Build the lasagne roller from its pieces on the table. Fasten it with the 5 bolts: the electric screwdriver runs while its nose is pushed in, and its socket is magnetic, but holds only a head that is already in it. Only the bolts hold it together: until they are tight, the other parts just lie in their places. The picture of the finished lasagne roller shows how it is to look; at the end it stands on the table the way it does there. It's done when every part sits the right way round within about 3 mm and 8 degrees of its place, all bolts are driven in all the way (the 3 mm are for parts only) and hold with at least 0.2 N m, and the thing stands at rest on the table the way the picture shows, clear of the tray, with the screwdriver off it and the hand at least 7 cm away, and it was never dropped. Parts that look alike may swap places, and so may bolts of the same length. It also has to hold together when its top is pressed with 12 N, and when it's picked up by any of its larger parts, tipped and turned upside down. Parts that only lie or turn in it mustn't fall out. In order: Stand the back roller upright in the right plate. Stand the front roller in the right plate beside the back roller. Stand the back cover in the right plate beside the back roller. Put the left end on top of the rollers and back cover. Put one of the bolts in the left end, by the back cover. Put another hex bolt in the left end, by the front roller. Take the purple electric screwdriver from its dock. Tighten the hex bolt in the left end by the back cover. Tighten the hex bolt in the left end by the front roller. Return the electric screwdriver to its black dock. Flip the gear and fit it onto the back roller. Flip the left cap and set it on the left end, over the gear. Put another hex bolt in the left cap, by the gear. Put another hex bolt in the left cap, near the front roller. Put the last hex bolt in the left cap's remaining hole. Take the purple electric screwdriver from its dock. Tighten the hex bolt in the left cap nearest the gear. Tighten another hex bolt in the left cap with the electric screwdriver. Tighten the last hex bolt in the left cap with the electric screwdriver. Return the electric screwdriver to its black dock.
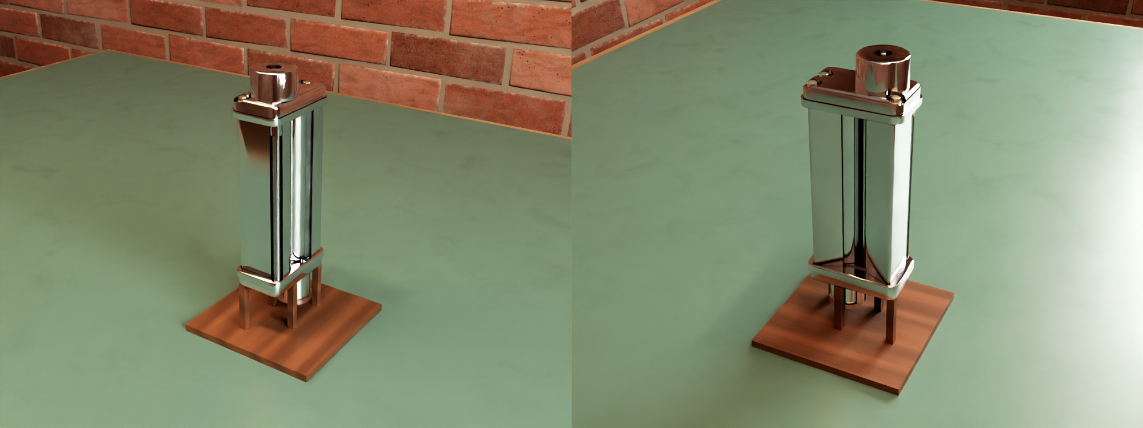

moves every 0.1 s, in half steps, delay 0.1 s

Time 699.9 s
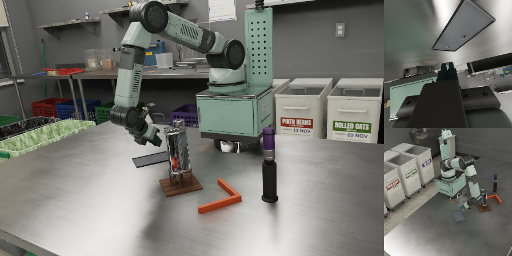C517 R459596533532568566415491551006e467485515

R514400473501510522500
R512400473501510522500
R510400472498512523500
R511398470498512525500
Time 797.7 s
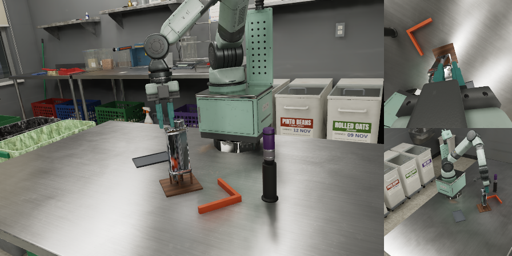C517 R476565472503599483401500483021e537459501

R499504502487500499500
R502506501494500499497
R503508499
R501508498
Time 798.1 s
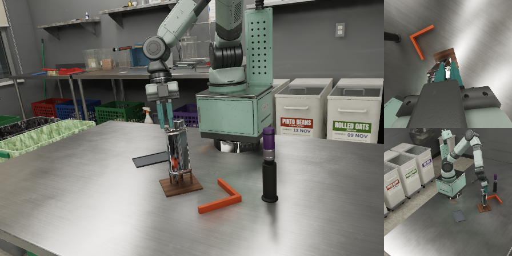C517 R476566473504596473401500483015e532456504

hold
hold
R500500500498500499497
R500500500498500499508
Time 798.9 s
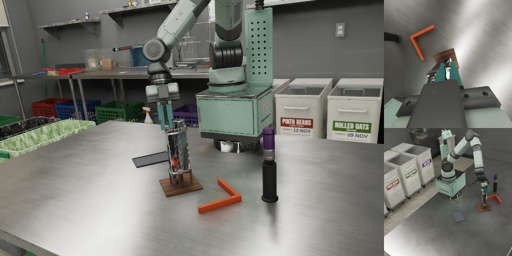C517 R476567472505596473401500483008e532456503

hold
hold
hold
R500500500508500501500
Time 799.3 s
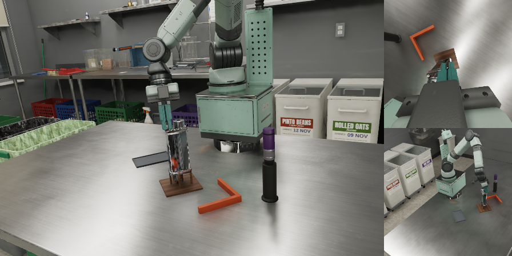C517 R476567472505596473401500483006e532456503

R498500499518500504500
R498502499522500505500
R498504499522502505500
R498504499520502504500
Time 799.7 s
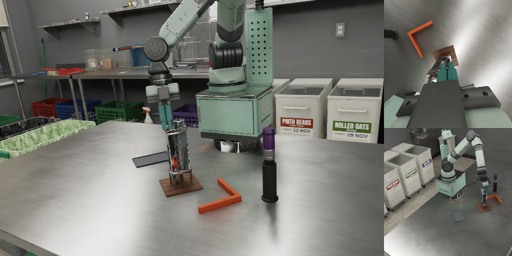C517 R476567472503598483401500483006e536459501

R498502499518500504500
R498504499516500503500
R498504499514500502500
R497504501512500503500
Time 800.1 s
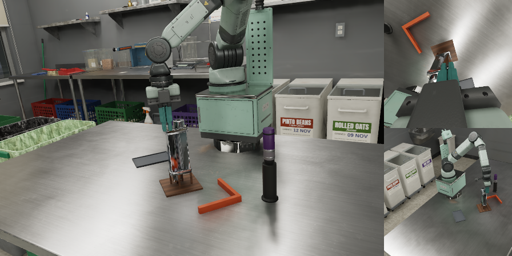C517 R476567472501600496401500484006e540464496

R497504501510500502500
R497502501504500502500
R497502501496500500500
R497502501491498500500
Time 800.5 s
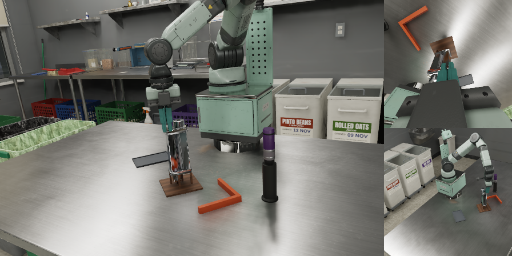C517 R476568472500600503401500484006e542467494

R497502501491500500507
R499502502494500499500
hold
R500500500
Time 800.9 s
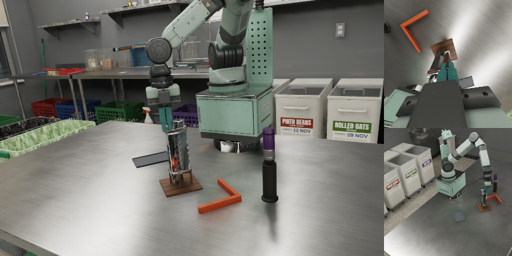C517 R476568472500600498401500484012e541465496

hold
hold
hold
hold
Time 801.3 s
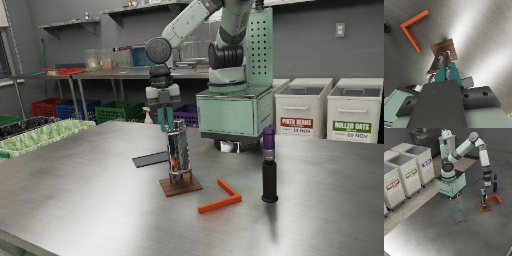C517 R476568472500600497401500484013e540465496

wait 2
R500498500
R500492500
R500486500502500501513
R500486500504500500500
R501492498506500501500
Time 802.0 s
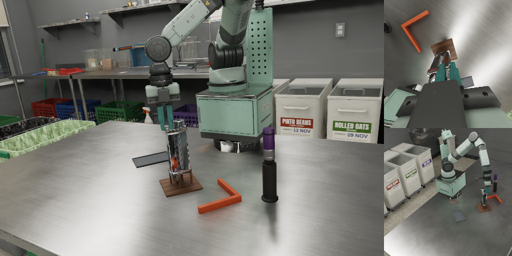C517 R476566472500600498401500484013e541464496

R500496500
hold
hold
hold
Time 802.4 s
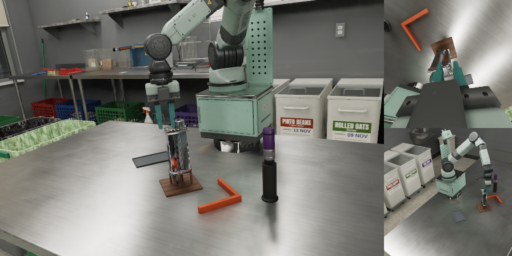C517 R476565472500600500401500484026e542465496

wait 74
R500500500500500500497
R500504500500500500496
R500510500500500500508
R500514500
R500512500498500499497
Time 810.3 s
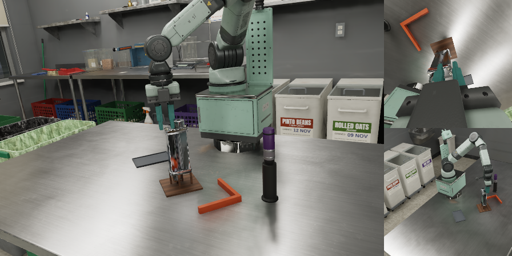C517 R476566472500600500401500484024e542465495

R500508500
hold
R500502500502500501497
R500500500
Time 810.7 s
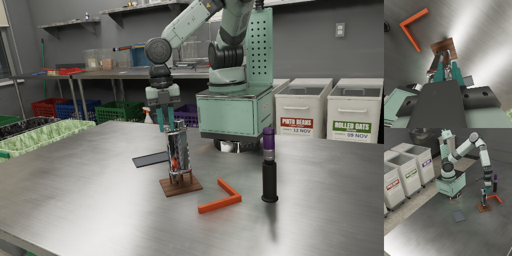C517 R476568472500600500401500484017e541466495

R500500500500500500497
hold
R500500500500500500497
hold
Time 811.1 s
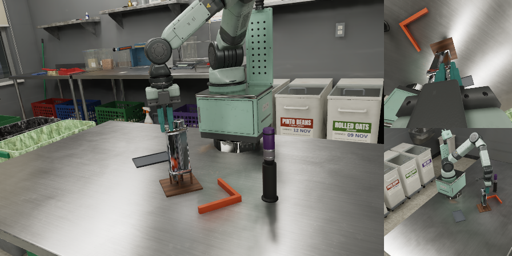C517 R476568472500600500401500484011e541466495

R500500500500500500497
hold
R500500500500500500497
hold
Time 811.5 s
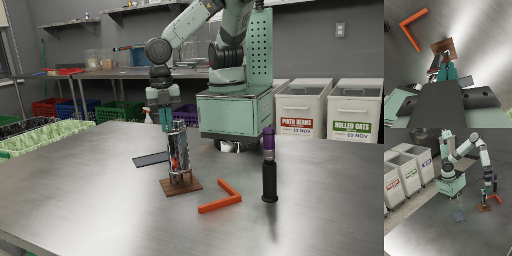C517 R476568472500600500401500484007e541466495

hold
R500500500497500501508
R500498500489500500500
R500498500482500496500
R499498502478500495500
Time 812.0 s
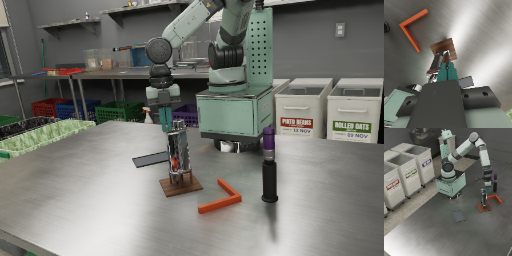C517 R476567472500600497401499484006e541465496

R499498502477500497500
R499498502481500498508
R500500500484500497500
R500500500485500495500
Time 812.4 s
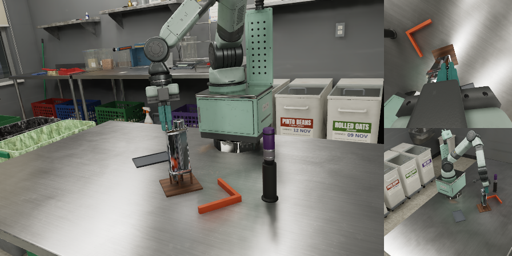C517 R475567472502598482401499484007e535459501

R500500500486500498500
R500500500487500499500
R500502500490500498500
R500502500498500499500
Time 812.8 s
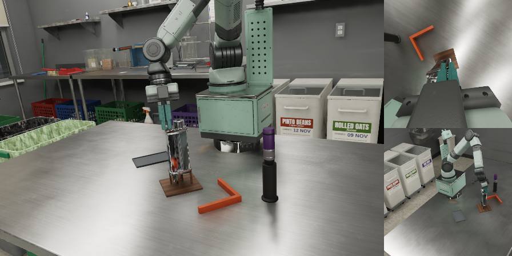C517 R475567472504596472401500484007e531455504

R502502501505500502500
R503502499510500502500
R501502498508500501515
R501500498504500500507
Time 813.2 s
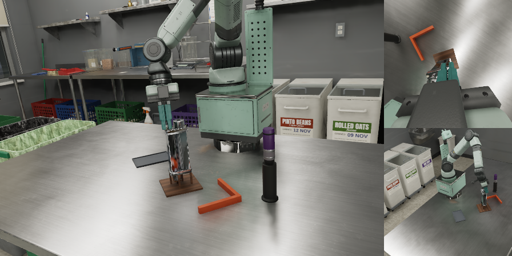C517 R476567472504596473401500484007e532456504

hold
hold
hold
hold
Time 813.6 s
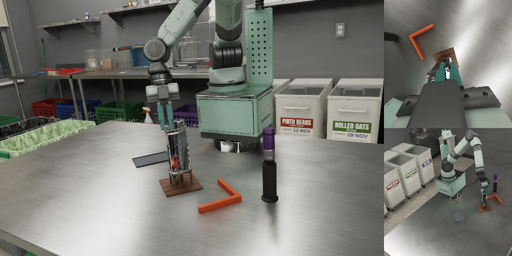C517 R476567472504597475401500484014e532456503

hold
hold
hold
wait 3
R500496500
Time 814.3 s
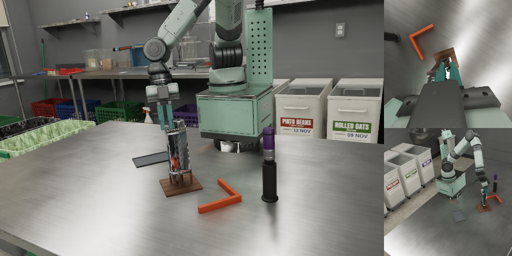C517 R476567472504597475401500484014e532456503

R500490500502500501505
R500488500510498502500
R500492500518498504506
R500498500524500504500
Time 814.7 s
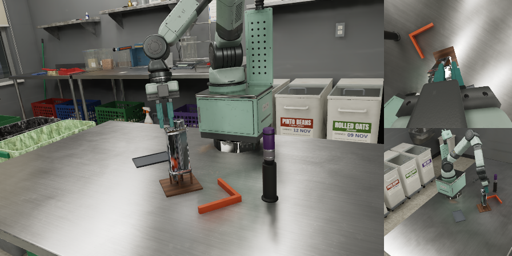C517 R476565472503598480401500483024e534456503

R500500500529502504503
R500500500524500504500
R501500498516500503500
R500500500510500502500
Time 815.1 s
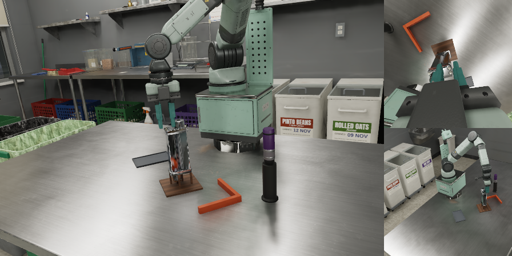C517 R476565472500600497401500484027e540462498

hold
hold
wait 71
R500500500500500500497
R498500499494500499496
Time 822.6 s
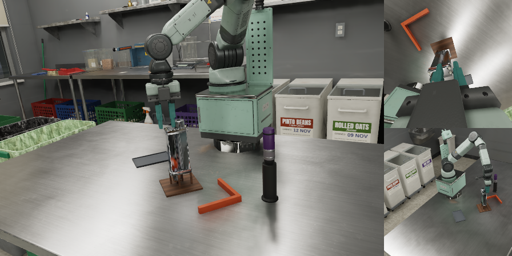C517 R476565472500600500401500484027e542464496

R498502499486500498508
R500502500477500497497
R500500500472500494500
R499500502472500494497
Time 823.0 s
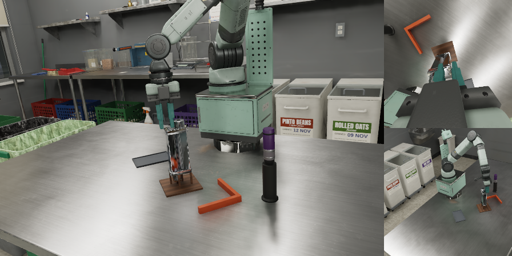C517 R476565472501599488401500484020e539461499

R497500501477500497500
R499502502484500497497
R499504502490500498500
R500508500
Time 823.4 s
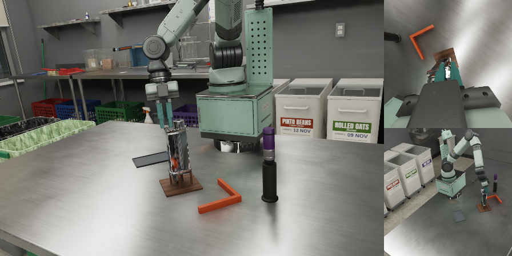C517 R475565472504596474401500484015e532455505

R501508498
R500506500
hold
R500500500500500500503
